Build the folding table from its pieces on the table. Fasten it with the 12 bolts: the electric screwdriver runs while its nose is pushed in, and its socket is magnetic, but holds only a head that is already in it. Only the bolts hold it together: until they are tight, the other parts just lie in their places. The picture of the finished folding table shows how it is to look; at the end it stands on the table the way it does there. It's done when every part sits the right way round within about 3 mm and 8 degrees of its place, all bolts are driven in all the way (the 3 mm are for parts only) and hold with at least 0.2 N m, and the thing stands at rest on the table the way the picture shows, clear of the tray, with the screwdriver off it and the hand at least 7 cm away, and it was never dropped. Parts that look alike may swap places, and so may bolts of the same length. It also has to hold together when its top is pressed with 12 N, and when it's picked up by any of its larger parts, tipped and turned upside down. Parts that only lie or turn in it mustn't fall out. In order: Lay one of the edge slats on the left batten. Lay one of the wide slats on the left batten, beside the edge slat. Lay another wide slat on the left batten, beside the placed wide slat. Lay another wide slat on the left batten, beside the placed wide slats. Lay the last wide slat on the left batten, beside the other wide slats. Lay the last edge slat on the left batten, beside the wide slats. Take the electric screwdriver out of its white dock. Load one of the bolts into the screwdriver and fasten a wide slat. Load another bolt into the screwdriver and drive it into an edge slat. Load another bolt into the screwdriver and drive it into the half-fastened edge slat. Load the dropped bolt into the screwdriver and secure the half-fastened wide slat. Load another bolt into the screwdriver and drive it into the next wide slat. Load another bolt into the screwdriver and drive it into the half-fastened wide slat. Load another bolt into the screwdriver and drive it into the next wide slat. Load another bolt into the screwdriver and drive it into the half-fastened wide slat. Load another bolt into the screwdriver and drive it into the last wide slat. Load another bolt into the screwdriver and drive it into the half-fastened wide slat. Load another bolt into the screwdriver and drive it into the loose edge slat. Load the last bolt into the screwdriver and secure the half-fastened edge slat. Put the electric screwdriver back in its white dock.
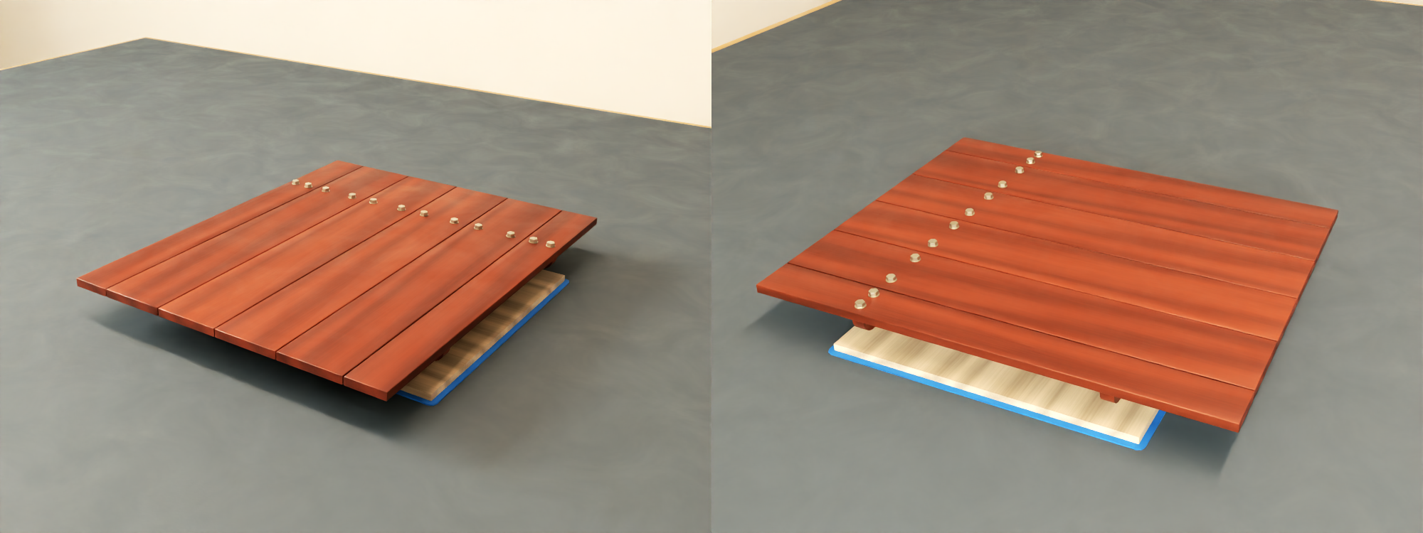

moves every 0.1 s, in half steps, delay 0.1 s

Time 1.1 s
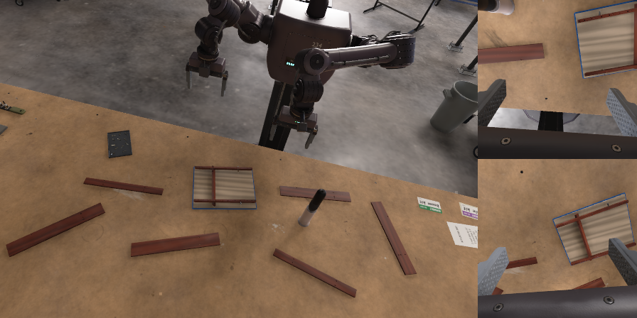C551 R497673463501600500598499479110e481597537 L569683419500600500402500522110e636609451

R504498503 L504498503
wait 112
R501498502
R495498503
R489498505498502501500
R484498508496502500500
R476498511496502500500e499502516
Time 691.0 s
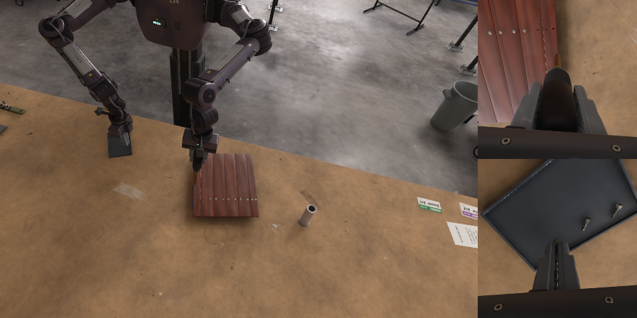C551 R415759467512599491503508600001e354661517 L487709418489599506402488516033e534622475

R533496480468416484500e481486511 L412492566506526517500
R533498480465420486500 L409494569504526518500
R533496480462424489500 L412496566504524518500e487506495
R531498481459426493500 L421498561505522515500
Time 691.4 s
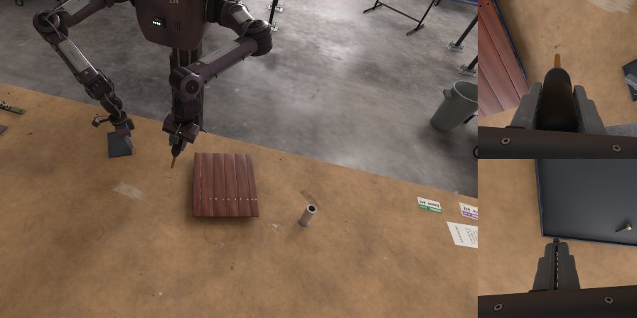C551 R421758463529594480453531583001e350659520 L469709431480597512408477532033e534624475

R530498479455426494500 L442498545503518512500
R535496481449424495500e498494501 L473498522
R535494481444426498500
R534494482441432501500
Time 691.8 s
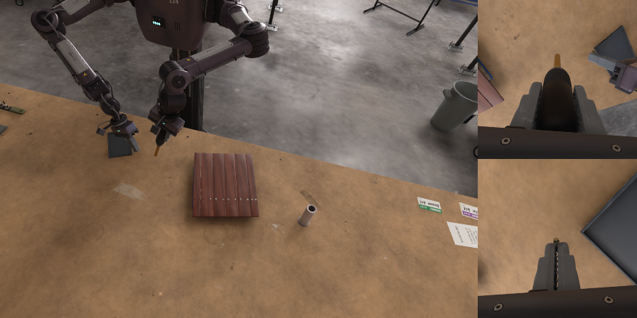C551 R429758458547583470421554528001e349658521 L459709438475595516413470540033e533624474

R533494485440436504500
R534494482436438506500
R531494481433440507500 L494502507499502503500
R529494482431446508500e522514485 L480512518500504504500
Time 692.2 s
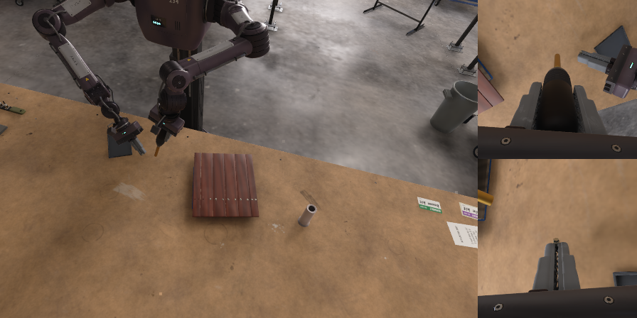C551 R437756453563566459423545454001e351660520 L459709438474595516414470541033e533625474

R528494485432452510500 L475518523500504504500
R526494485434458511500e521532497 L485514516
R521496488447466509500 L495506509
R514496493463480506500
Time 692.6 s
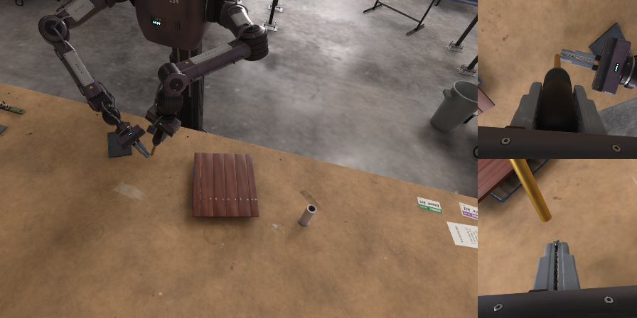C551 R442756449573550454442509419001e355665518 L455713441473595517415468542033e532627474

R508496498479490503500 L502498504
R503498501
hold
R501498502500500500500
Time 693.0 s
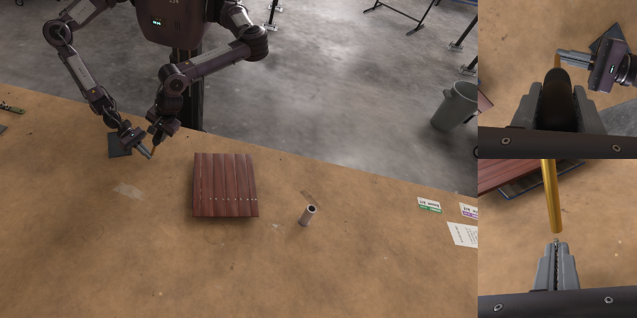C551 R444755449575547453446500416001e356666518 L455713441472595517415468542033e532627474

hold
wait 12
L499500503
L500506504
R499498503 L500506504
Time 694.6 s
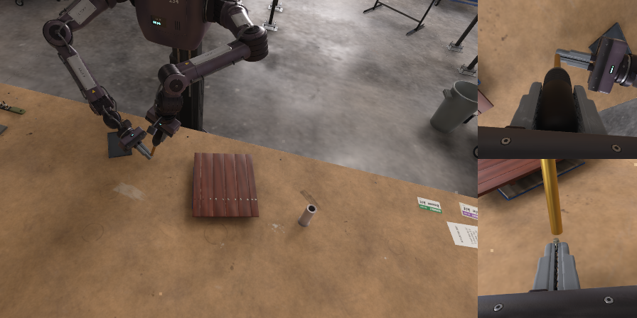C551 R444755449575547453446500416001e356666518 L455714442473595517415468542033e532628474

L500504504
L498504505
L499504507
L499502507
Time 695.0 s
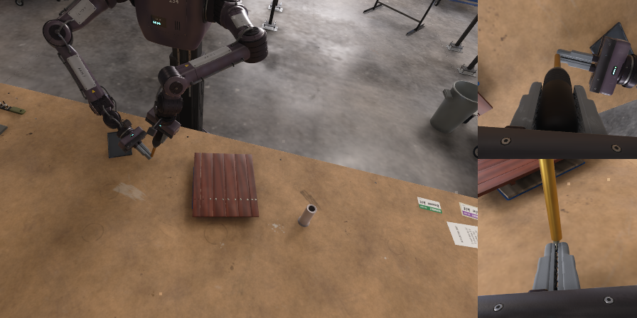C551 R443755449575547453446500416001e356666518 L454716442473595517415468542033e532629474

R500496500 L501500506500502500500
L503500505498512501500
L504500503495524504500
L503500501494530505500
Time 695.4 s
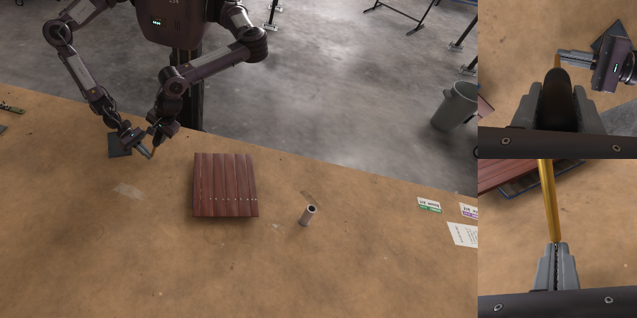C551 R443756449575547453446500416001e356666518 L455716442472595517420468551033e532628474

L500500500493530503500
L498498501491530504500
L497498504491530504500
L497496504491530504500e486488498
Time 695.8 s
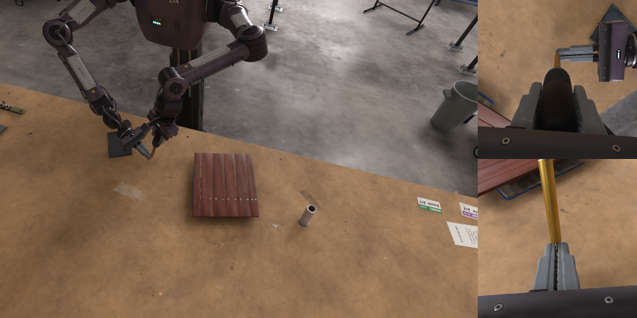C551 R443755448575547453446500416001e356666518 L454716442473595517435469570033e531627474

L498496505492530506500
L499496507492530506500
L500496509492530506500
L503498507492530506500
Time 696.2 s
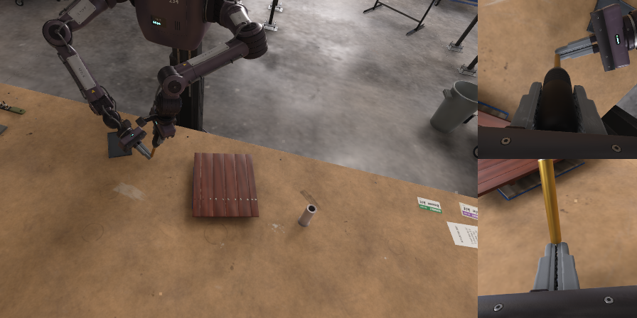C551 R443755449575547453446500416001e356666518 L454716442473595516455473585033e531625474

L504498505494530507500
L504500503490540507500
L499502503486554509500e481484498
L499500503483566510500
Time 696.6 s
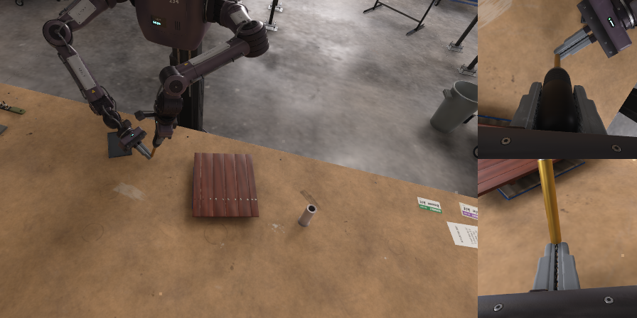C551 R443756449574547453446500416001e356666518 L454717442472595517492481598033e531622474

L499500503479574512500
L500500504477576513500
L502498504477576513500e483478501
L502498504479574512500
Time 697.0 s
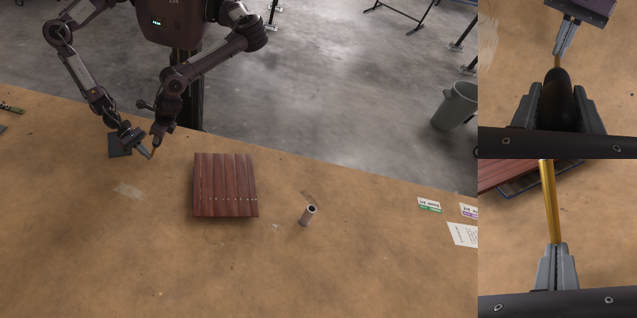C551 R443755449574547453446500416001e356666518 L454717442473595516543497590033e529618475

L500498504481568511500e488498497
L500500504486548509500
L501500502494528505500
L502500504
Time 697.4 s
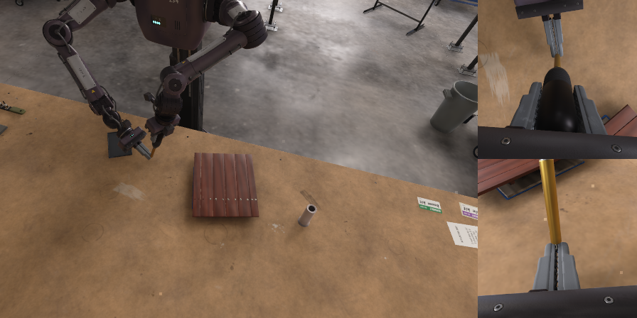C551 R443755449574547453446500416001e356665518 L454717442472595516573510568033e528617475

R501496502
L500498504500500500500
hold
hold
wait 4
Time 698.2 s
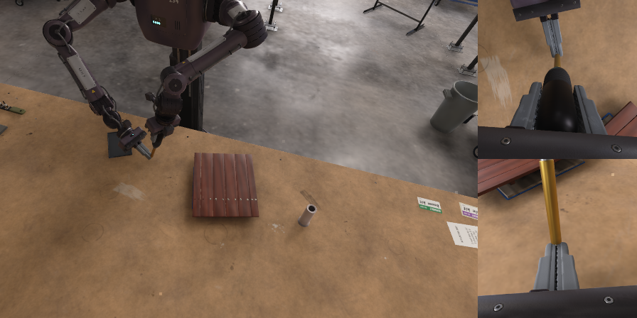C551 R443755449575547453446500416000e356665518 L454717442473595516574510567033e528617475

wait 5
R501498502500500500514
R501498502500500500513
hold
hold
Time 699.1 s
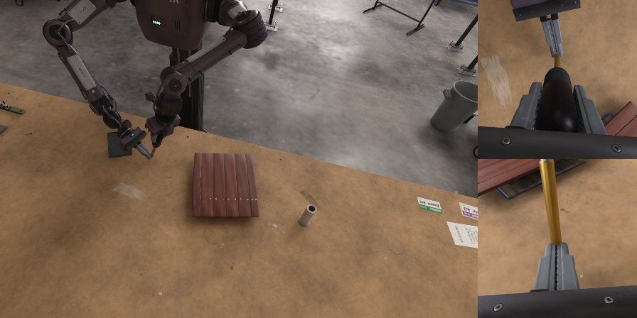C551 R444755449574547453446500416004e356665518 L454717442473595516574510567033e528617475

hold
hold
R500498504
R496496506 L501490502
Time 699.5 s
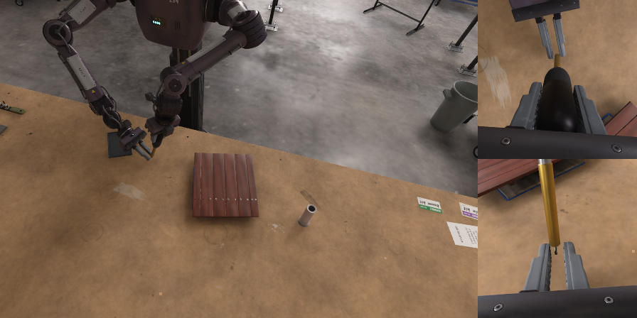C551 R444755449575547453446500416013e356665518 L454717442473595516574510567033e528617475

R490492507 L504484498500498500500
R485482511 L512478492501490497500
R481476516506504499500 L520476486504480494500
R478474519522512494500 L526480481507470490500
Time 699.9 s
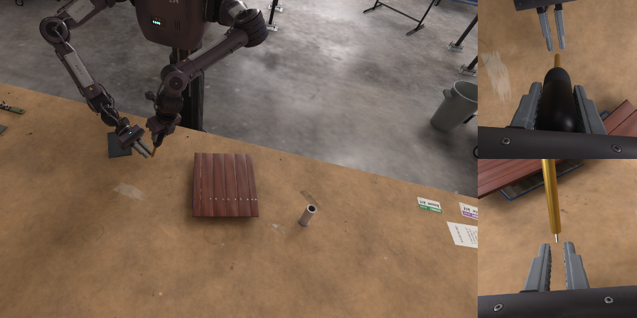C551 R440752451574548453445502416013e352662520 L457713440474595516568507573033e529615476

R475478523536522492500 L533488476507458488500
R475490523551532491500 L536492474509448487500
R478502524563540488500 L539494471511442486500
R479506525569550487500 L540494468508440485500
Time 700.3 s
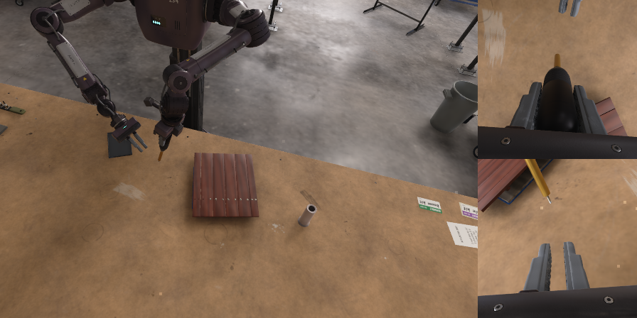C551 R434750456566562457427540445013e346658524 L466712433479597513530494595033e531617476

R475508527570556489500 L539496466508440485500e490506498
R474506525566558491500e495492503 L538494469508440485500
R475504523563560493500 L538492469507442486500
R475504523560566496500 L538494469505444487500
